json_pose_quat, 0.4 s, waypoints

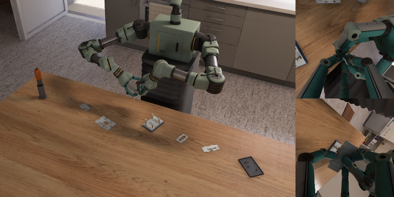R 397 -62 131, 0 82 -57, 0 57 82, 41, tips 0 -31 133, 23 15 132, -23 14 132. L 391 -59 135, -7 -52 -85, 0 -85 52, 6, tips 0 11 147, 7 -6 148, -11 -6 147. Base. Camera 1665 475 1158, -74 -28 -61, -39 92 4
{"right": {"position": [0.397, -0.062, 0.131], "rotation": [0.002, 0.001, 0.886, 0.464], "gripper": 0.041, "thumb": [0.000, -0.031, 0.133], "index": [0.023, 0.015, 0.132], "middle": [-0.023, 0.014, 0.132]}, "left": {"position": [0.391, -0.059, 0.135], "rotation": [0.271, 0.962, -0.010, -0.034], "gripper": 0.006, "thumb": [0.000, 0.011, 0.147], "index": [0.007, -0.006, 0.148], "middle": [-0.011, -0.006, 0.147]}, "base": [0.000, 0.000, 0.000]}

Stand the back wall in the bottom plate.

{"right": {"gripper": 0.039, "index": [0.024, 0.014, 0.132]}, "left": {"position": [0.391, -0.060, 0.135], "rotation": [0.271, 0.962, -0.011, -0.035], "gripper": 0.003, "thumb": [0.000, -0.006, 0.138], "index": [-0.011, 0.007, 0.134], "middle": [0.007, 0.005, 0.135]}}
